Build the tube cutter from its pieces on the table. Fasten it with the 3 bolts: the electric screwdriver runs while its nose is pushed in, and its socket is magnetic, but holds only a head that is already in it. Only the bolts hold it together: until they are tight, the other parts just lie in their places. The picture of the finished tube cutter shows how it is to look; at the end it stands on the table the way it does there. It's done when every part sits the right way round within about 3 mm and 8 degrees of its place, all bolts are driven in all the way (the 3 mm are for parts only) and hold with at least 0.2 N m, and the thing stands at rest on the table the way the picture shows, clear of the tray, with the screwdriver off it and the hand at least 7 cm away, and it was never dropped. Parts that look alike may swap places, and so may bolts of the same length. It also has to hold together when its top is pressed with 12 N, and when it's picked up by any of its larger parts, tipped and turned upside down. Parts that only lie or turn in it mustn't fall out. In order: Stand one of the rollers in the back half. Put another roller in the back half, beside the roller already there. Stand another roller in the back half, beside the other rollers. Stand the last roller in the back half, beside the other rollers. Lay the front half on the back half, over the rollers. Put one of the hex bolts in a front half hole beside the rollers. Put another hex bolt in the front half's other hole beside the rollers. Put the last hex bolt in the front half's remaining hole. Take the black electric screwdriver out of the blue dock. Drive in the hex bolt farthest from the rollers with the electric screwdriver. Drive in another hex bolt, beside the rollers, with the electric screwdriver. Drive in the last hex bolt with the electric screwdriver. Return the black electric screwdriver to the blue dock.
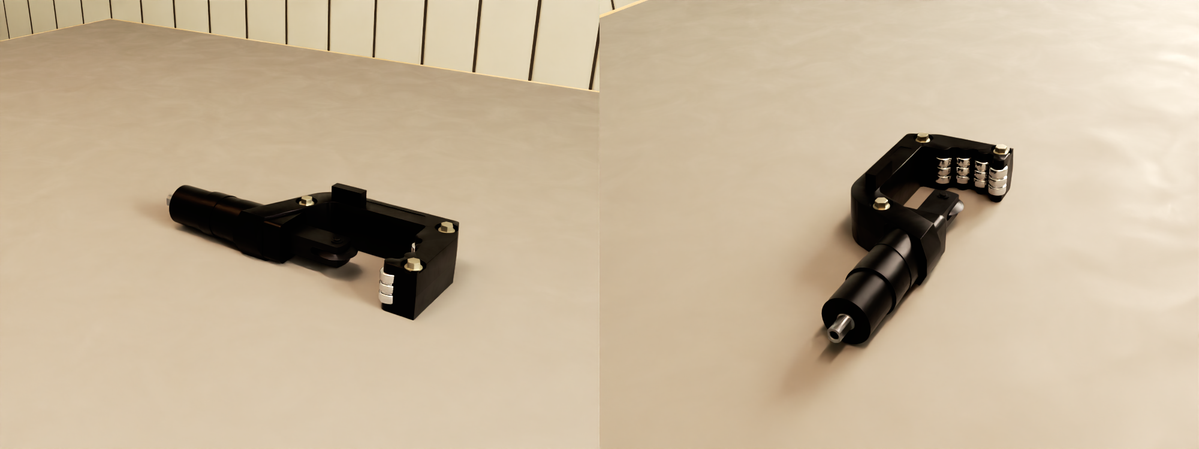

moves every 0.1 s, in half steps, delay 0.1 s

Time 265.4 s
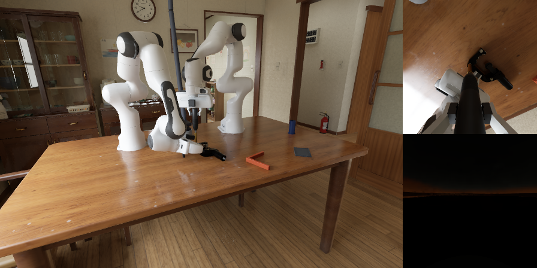C518 R500608523579528554444501583000e435477511 L494568533500600500596500472032e550455617

L502514501
L502510501
hold
hold
L502510501
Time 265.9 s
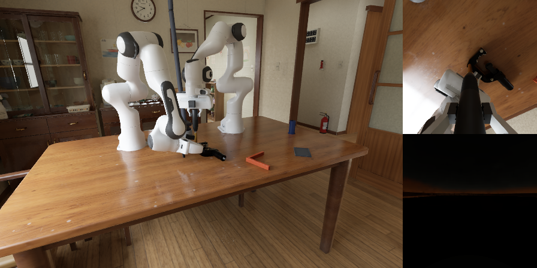C518 R500608523579528554444501583000e435477511 L494569533500600500596500472032e550455616

hold
L502510501
L501510503
hold
L501510503
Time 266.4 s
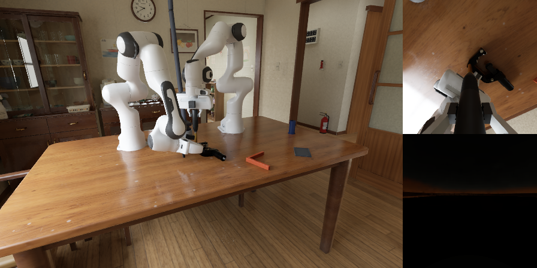C518 R500608523579528554444501583000e435477511 L494569533500600500596500472032e550455616

L502510501
hold
L502510501
hold
L501510503
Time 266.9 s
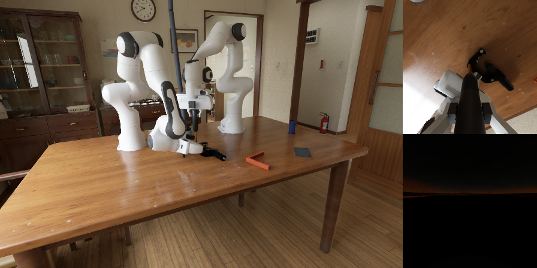C518 R500608523579528554444501583000e435477511 L494569533500600500596500472032e550455616

L500508500
L500510500
hold
hold
L501508503
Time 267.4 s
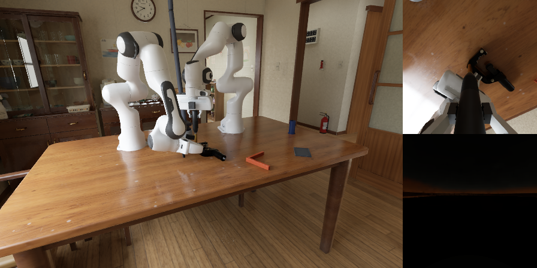C518 R500608523579528554444501583000e435477511 L494570533500600500596500472032e550455615

L501510503
hold
L502510501
hold
hold
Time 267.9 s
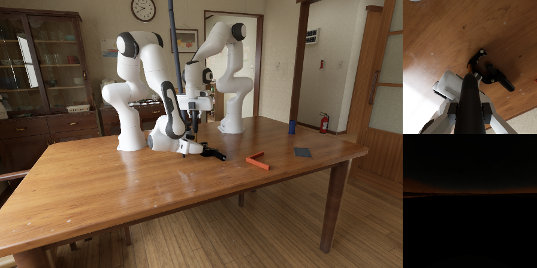C518 R500608523579528554444501583000e435477511 L494571533500600500596499472032e550455615

hold
L502510501
hold
hold
L501510503
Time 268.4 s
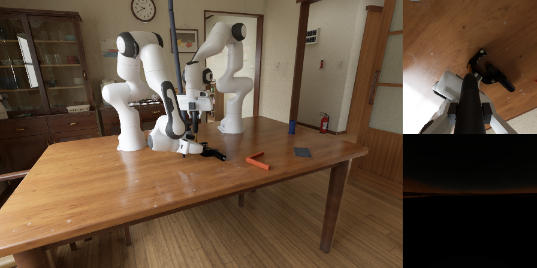C518 R500608523579528554444501583000e435477511 L494571533500600500596500472032e550455614

hold
hold
L500510500
hold
hold
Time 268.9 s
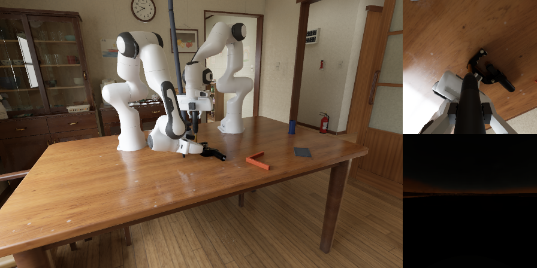C518 R500608523579528554444501583000e435477511 L494571533500600500596499472032e549455614

hold
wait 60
L502508501
L501506503
L501502503
L501496503
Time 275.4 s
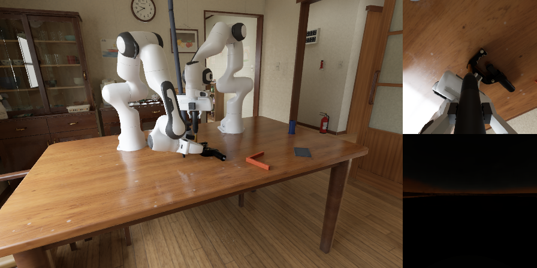C518 R500608523579528554444501583000e435477511 L494571533500600500596499472032e549455614

L502490501
L502484501
L500478500
L500474500
L508478497501496498500
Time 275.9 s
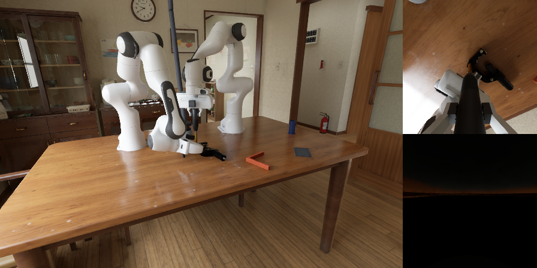C518 R500608523579528554444501583000e435477511 L494568533500600500596500472032e550455617

L521482497500492500500
L543488495500484500500
L566492493500476500500
L586494489500468500500
L599496489500464500500
